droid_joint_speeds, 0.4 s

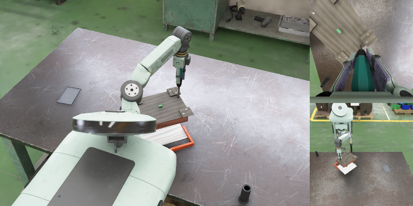R joints -31 119 92 51 66 107 -117, 838 30 317, -2 1 -100, 100 6 -2, 27. Torso joints 616. Base. Camera -468 -399 1448, 67 29 -69, 39 -92 -1

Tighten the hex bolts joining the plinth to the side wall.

[0.00, 0.00, 0.00, 0.00, 0.00, 0.00, 0.00, 1.00, 0.000, 0.000, 0.000, 0.000]
